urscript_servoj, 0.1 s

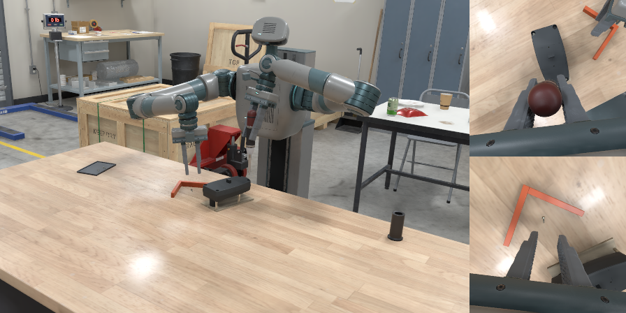R joints 80 20 -75 103 -93 99 -141, 553 -13 88, -4 9 -99, -68 73 10, 34. L joints 105 49 -76 135 -82 93 -112, 477 183 247, 30 -11 -95, -35 -94 0, 33. Torso joints 579. Camera 1917 1129 730, -78 -54 -31, -58 81 3
servoj([1.3980, 0.3497, -1.3009, 1.8044, -1.6296, 1.7238, -2.4601]) # right
rq_move(188) # right
servoj([1.8312, 0.8473, -1.3259, 2.3563, -1.4393, 1.6289, -1.9578]) # left
rq_move(189) # left
set_torso([0.579])

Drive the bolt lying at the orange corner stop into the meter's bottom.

servoj([1.4040, 0.3470, -1.4002, 1.8476, -1.7122, 1.6910, -2.5295]) # right
rq_move(178) # right
servoj([1.8326, 0.8469, -1.3272, 2.3560, -1.4387, 1.6287, -1.9572]) # left
rq_move(224) # left
